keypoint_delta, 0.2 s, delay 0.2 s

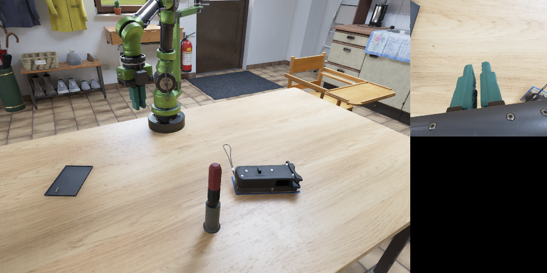R -200 342 754, 1 100 -1, 73 -1 68, 12. Camera 584, 2 52 86, 100 -3 0

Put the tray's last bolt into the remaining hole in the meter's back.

R444535483513497478520497470
